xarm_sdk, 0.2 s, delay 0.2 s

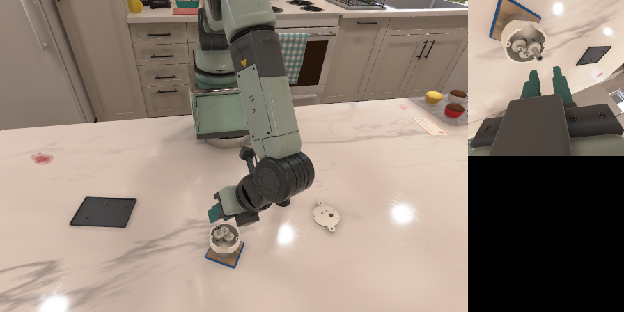R 474 -100 120, -38 -42 -83, 26 -90 34, 24. Camera 847 -150 596, -76 16 -63, 19 98 2
arm.set_servo_cartesian([474.1, -100.0, 119.7, 157.9, 27.0, 5.7])
arm.set_gripper_position(217)

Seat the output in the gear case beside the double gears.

arm.set_servo_cartesian([476.5, -102.2, 119.4, 164.1, 15.4, -3.9])
